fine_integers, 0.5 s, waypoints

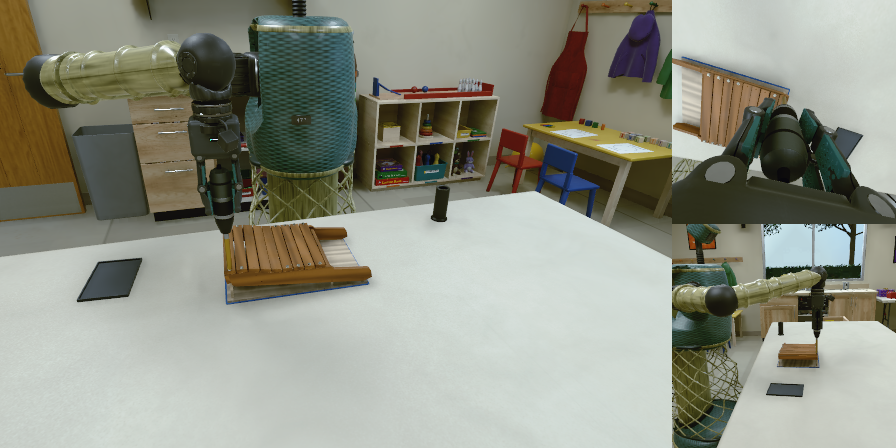R 769 -144 224, 0 0 -100, 18 -98 0, 35. Base. Camera 1463 4 517, -89 8 -45, 8 100 2
76935,-14406,22365,31249,2870,48,3521,0,0,0

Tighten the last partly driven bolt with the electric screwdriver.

76965,-14459,22006,31261,2871,-14,2532,3,0,2
